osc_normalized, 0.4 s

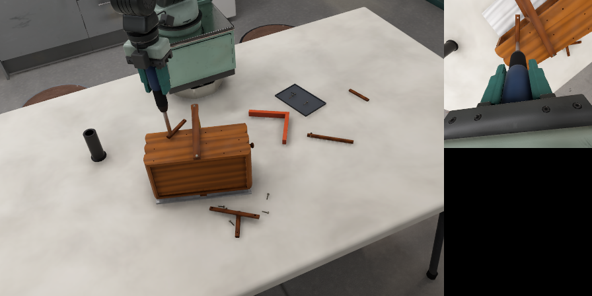R 395 -204 315, 6 2 -100, 67 74 6, 34. Camera 1240 -337 920, -67 22 -70, 39 92 -8

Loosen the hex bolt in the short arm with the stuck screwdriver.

[0.005, 0.002, -0.006, -0.010, 0.003, 0.000, 1.00]
